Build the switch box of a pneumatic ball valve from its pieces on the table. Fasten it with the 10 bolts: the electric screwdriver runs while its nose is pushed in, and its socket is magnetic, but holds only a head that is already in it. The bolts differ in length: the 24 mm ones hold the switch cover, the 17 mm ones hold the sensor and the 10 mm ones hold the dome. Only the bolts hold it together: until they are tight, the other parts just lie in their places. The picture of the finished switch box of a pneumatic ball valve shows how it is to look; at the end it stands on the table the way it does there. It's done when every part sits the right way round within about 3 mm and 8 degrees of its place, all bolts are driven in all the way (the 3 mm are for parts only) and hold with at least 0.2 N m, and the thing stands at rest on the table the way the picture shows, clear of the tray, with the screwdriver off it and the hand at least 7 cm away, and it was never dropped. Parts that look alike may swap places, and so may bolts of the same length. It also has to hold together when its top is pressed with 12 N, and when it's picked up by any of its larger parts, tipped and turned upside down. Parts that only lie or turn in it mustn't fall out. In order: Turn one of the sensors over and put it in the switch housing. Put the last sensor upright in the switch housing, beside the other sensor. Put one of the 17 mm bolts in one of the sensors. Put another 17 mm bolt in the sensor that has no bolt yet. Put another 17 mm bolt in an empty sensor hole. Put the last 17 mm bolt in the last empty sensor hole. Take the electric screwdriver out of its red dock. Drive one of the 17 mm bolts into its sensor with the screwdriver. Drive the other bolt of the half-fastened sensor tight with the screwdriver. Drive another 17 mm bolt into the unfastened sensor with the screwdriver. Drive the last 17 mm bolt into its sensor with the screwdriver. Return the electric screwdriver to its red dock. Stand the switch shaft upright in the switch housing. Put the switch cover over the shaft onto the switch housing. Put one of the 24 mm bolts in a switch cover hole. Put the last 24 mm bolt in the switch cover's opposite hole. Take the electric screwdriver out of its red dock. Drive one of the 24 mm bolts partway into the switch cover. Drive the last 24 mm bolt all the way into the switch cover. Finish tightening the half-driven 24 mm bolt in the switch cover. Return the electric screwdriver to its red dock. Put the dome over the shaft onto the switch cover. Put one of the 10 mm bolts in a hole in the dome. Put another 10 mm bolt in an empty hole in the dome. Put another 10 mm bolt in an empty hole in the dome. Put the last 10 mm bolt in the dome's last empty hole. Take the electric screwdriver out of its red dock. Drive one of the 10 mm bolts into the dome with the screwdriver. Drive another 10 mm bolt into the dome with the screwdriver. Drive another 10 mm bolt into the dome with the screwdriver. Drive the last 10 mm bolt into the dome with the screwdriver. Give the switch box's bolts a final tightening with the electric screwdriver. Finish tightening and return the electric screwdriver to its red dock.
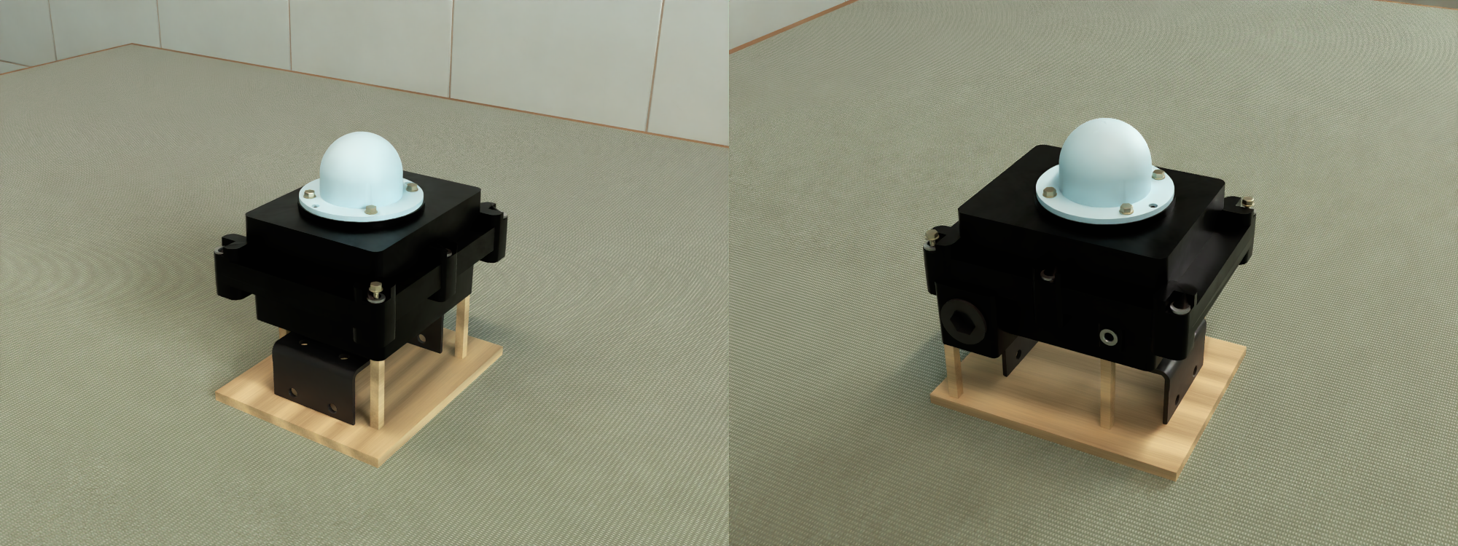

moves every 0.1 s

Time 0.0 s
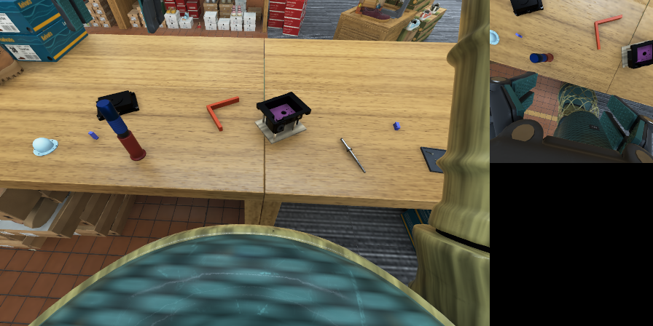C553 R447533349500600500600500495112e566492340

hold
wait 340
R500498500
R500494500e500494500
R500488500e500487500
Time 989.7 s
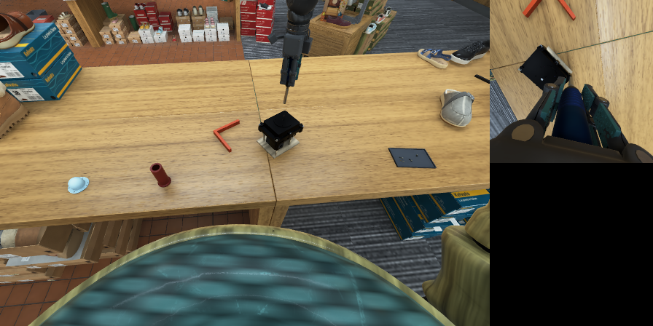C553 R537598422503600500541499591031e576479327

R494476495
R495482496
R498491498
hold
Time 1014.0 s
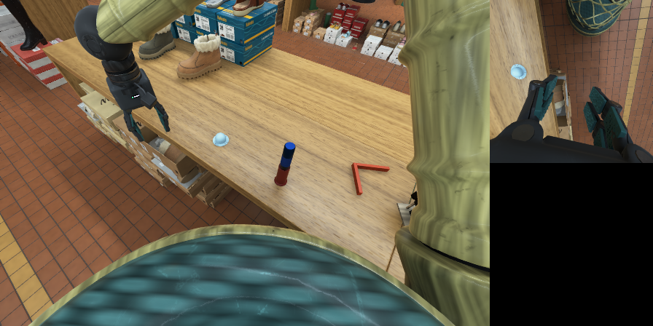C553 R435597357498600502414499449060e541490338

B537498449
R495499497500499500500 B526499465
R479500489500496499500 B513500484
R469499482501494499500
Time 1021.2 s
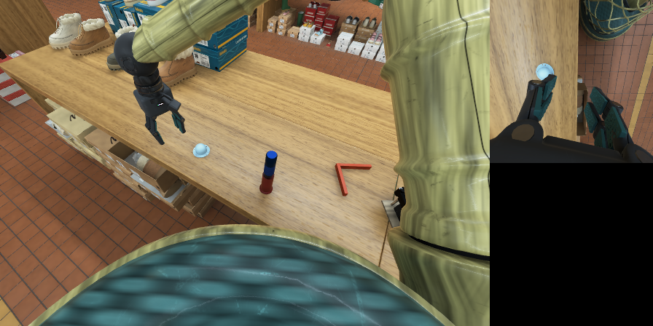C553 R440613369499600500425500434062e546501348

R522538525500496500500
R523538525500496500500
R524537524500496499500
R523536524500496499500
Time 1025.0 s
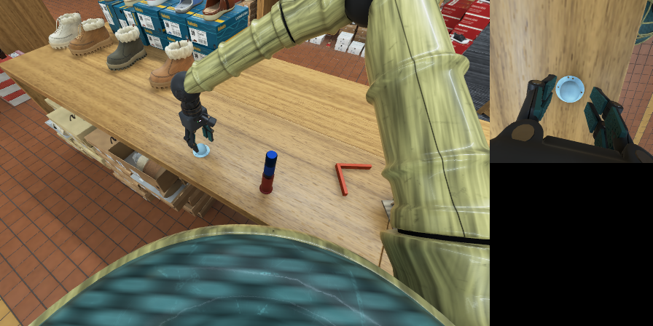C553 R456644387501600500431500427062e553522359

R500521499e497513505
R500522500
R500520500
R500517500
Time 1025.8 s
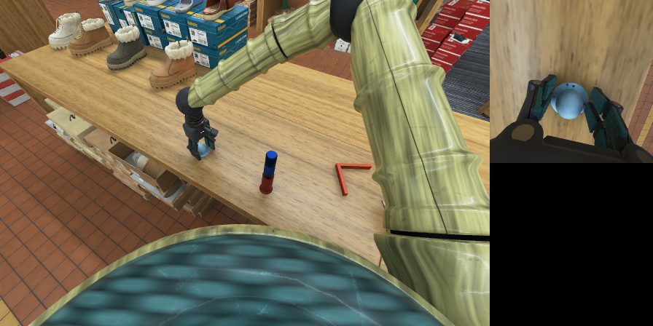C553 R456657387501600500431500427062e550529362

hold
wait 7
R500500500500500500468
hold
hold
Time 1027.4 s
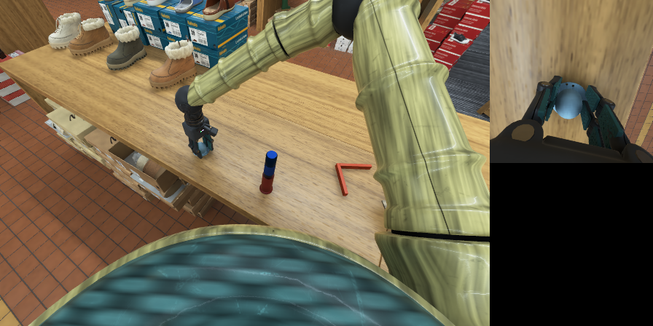C553 R456654387501600500432500427045e550527361

R500484499
R500489500e505496499
hold
hold
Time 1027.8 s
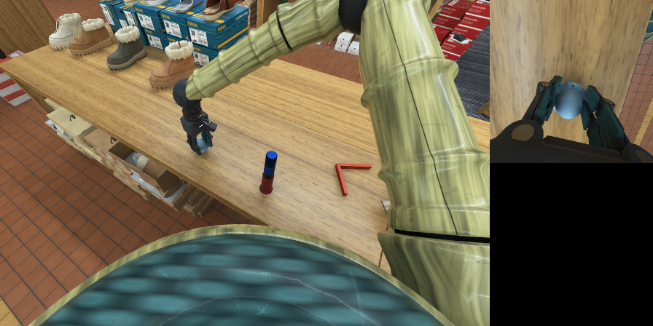C553 R456649387501600500431500427045e552525360

hold
hold
hold
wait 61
R500494499
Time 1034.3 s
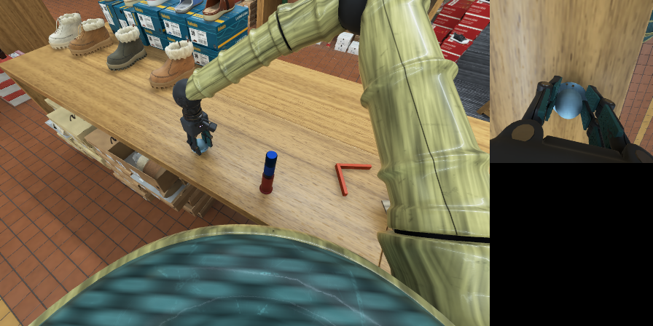C553 R456649387501600500431500427045e552525360

R500483499
R500476500
R500477500
R499484500
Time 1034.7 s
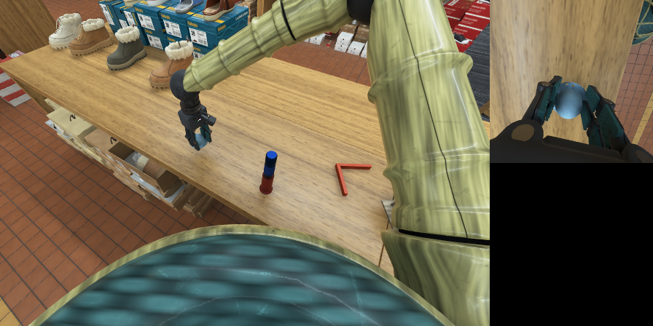C553 R456642387501600500432500427045e554520358

R499493499
hold
hold
hold
hold
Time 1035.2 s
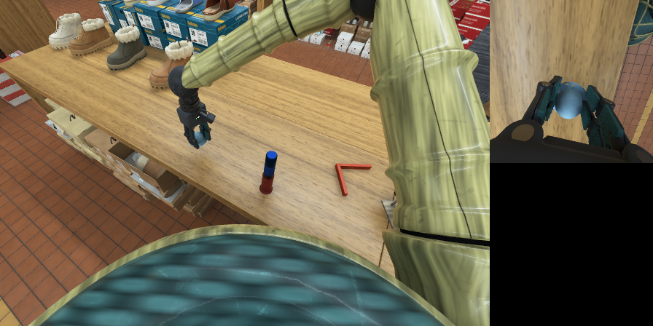C553 R455639386501600500431500427045e554519358

R502500501 B500500495
R508500502500501500500 B500500485
R517499504500503501500e516499499 B500500473
R525499506500505501500 B500500461
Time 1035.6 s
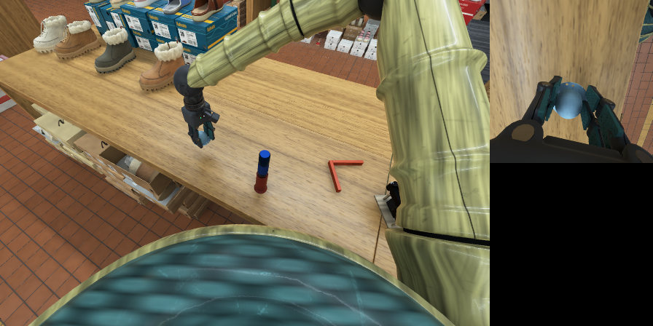C553 R459639387501600500430500428045e557519357

R529499506500505500500 B500500450
R529499505500505500500e524496497 B500500441
R526499504500505500500 B500500434
R523500503500504500500 B500500428
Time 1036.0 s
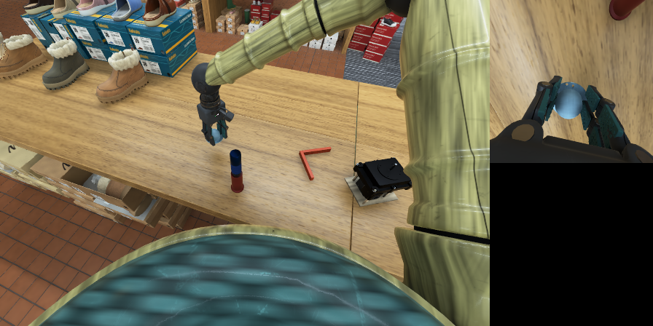C553 R472639390500600500424500435045e563517358

R518500502500503500500 B501500424
R514500501 B501500422
R509500501500501499500 B500500423
B500500426
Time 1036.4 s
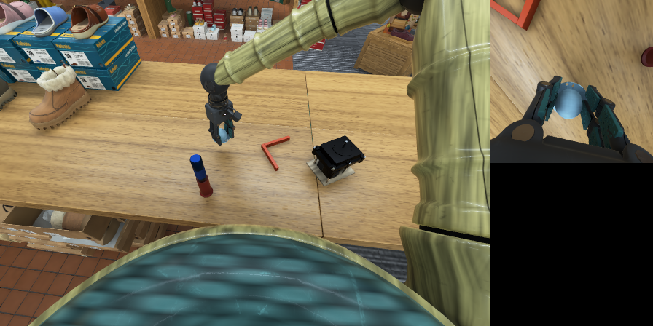C553 R477640391500600500423500437045e567516357

R496499499 B501500431
R490499499500499500500 B501500437
R486500499500498500500 B500500445
R482500497501497500500e488505503 B500500455
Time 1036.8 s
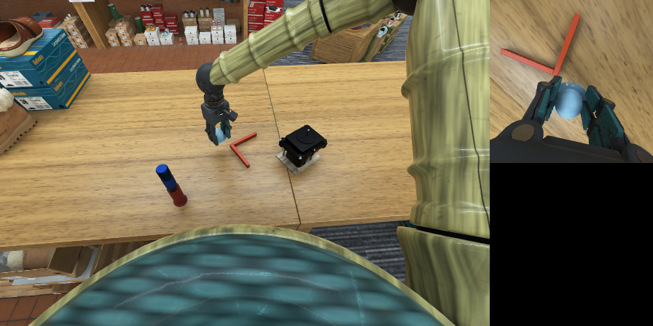C553 R473639390500600500424500435045e566516357

R476500495501496500500 B500500468
R471501495500495500500 B500500479
R469500494500495500500 B500500491
R472499494500495500500 B493500495
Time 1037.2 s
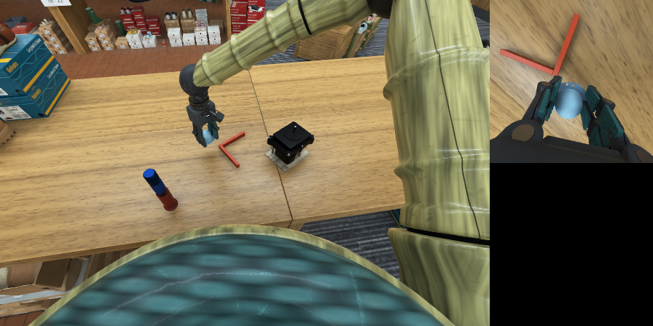C553 R461639388500600500429500430045e560518357

R481499496 B480500491
R496498497 B466501485
R507497498 B455501480
R512498501501501500500 B446501477
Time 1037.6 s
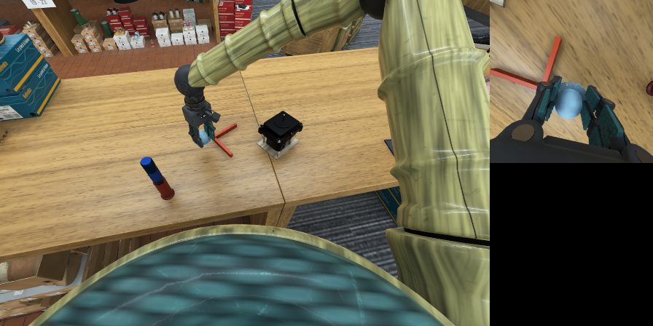C553 R460639388500600500430500429045e556518361

R510500501500502500500 B441501475
R508500501500502500500 B439501473
R507499500 B442501473
R503500501 B449501475
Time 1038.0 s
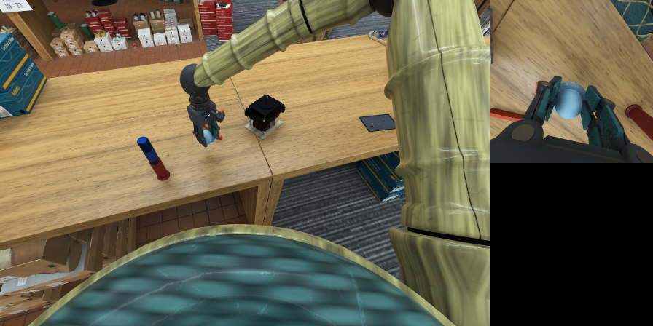C553 R463639388500600500428500430045e560517357

R497501501 B459501480
R490501500499499500500e495505503 B472500487
R485501499499498499500 B486500494
R483502498500497499500
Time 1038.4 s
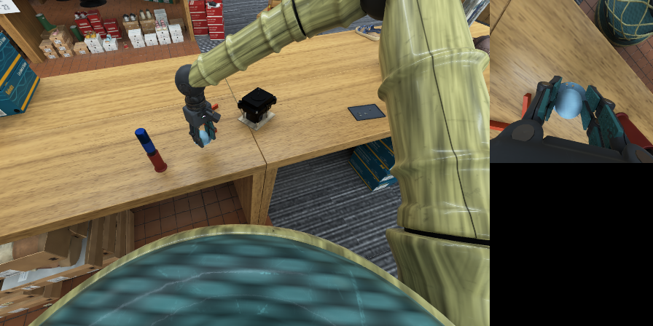C553 R459639387501600500430500429045e558519358

R487501499
R493500498500499501500
R497499498
hold
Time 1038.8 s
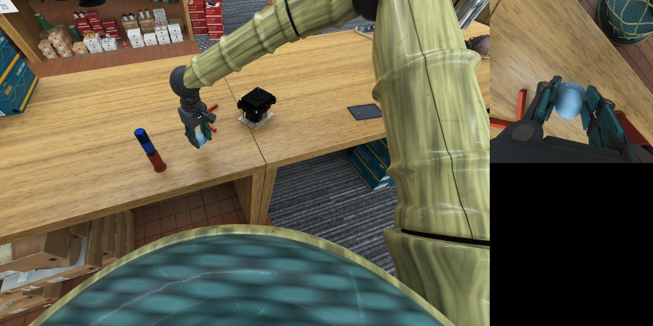C553 R456639387500600500431500428045e555519358

R498500500500499500500
hold
R498499499
hold
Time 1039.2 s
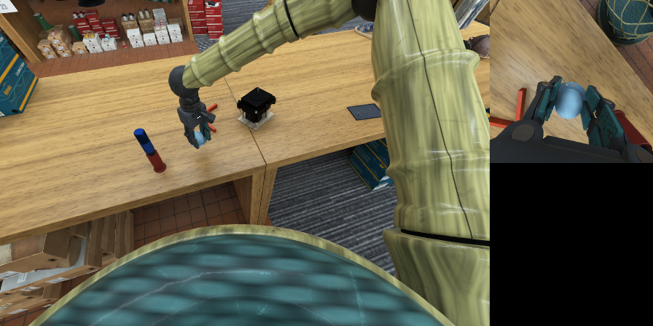C553 R456639386500600500432500427045e554519358

R500500500
hold
hold
hold
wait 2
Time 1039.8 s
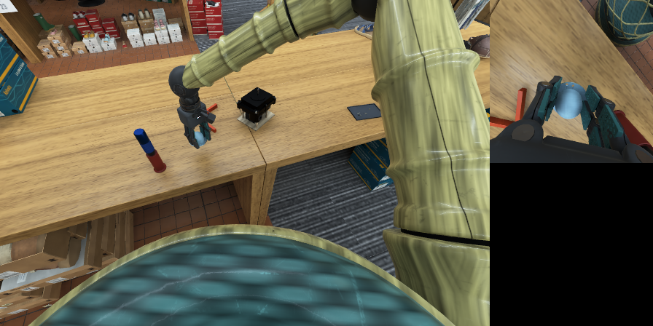C553 R456639386500600500431500427045e554519358

hold
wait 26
R501492501500505500500
R503481502500512500500
R505469503500520500500
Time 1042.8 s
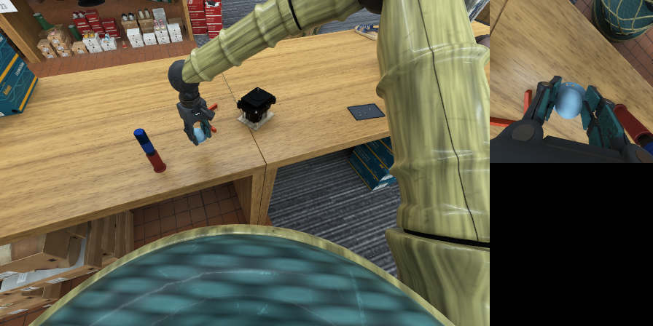C553 R457634387500600500423500436045e555516356

R506461505500527500500
R507458508500530500500e506472484
R509459510499531500500
R513466514499531500500
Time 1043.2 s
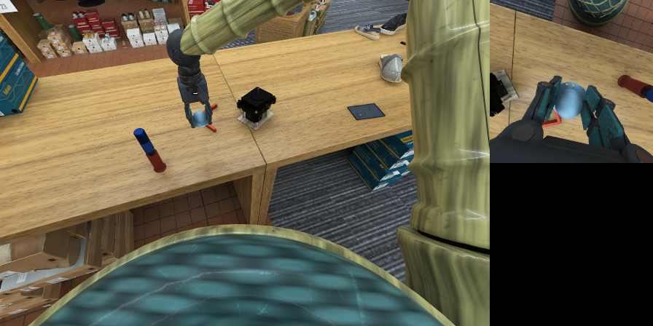C553 R459618390500600500404500471045e558504349

R517472518500531499500
R520481522500532499500
R524487526500532500500
R528493529500531500500e509494496
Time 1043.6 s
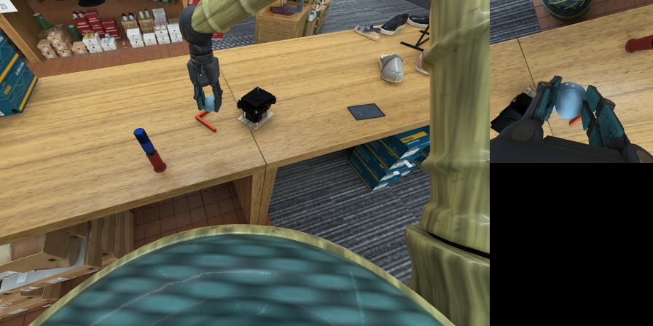C553 R470608401500600500403500524045e560496344

R530497532500531500500
R530501533500531500500
R530501535500531499500
R531500536501531499500
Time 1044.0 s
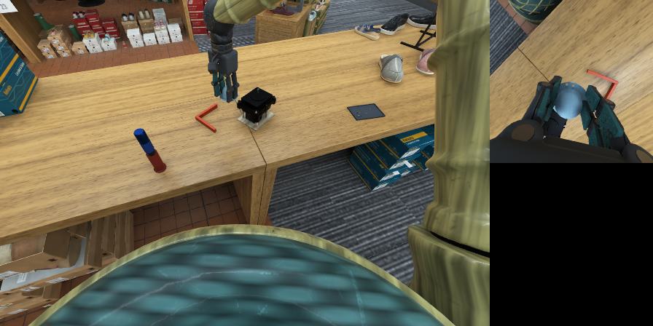C553 R483609416500600499425501566045e562496344

R533499535501531500500
R534499535501531500500
R535499536500532500500
R533502535500531499500e501509506
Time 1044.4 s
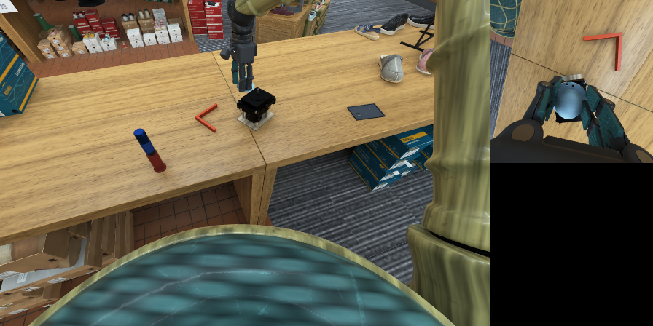C553 R498608431499600499464500593045e563497345

R532507534500531499500
R527517528501526499500
R520527520501519500500
R510529510501510500500
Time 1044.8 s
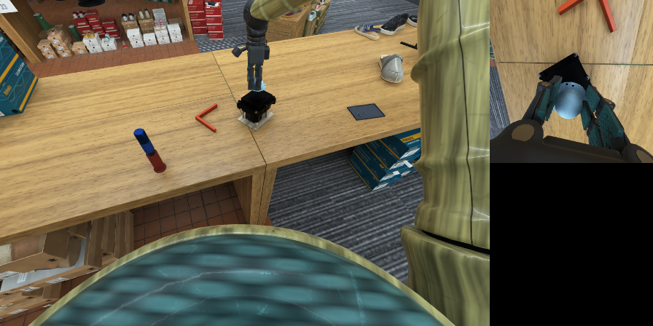C553 R508617442499600499497501600045e563504349

R504523503
R500513500
hold
R500500499500500500500
